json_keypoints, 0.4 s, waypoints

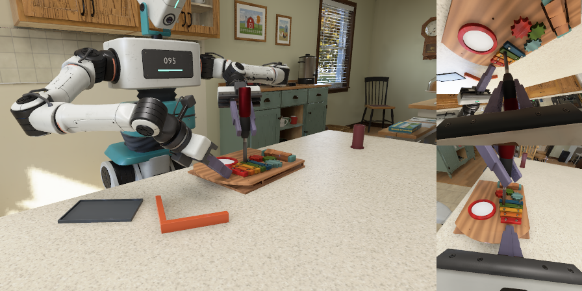R 526 -87 40, 2 77 -64, 100 -2 0, 0. L 512 4 136, 66 -47 -58, 59 81 1, 29. Base. Camera 1026 -543 283, -73 63 -25, 66 75 -2
{"right": {"points": [524.0, -179.1, 117.0, 515.9, -86.6, 40.4, 535.9, -86.9, 40.5]}, "left": {"points": [432.6, 60.9, 205.7, 526.2, 24.0, 135.8, 497.3, -16.0, 135.6]}, "base": [0.0, 0.0, 0.000]}

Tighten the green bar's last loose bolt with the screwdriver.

{"right": {"points": [524.0, -179.0, 114.6, 515.3, -86.9, 37.5, 536.3, -87.3, 37.5]}, "left": {"points": [432.9, 60.4, 200.6, 517.6, 11.2, 130.4, 505.8, -5.0, 130.5]}}
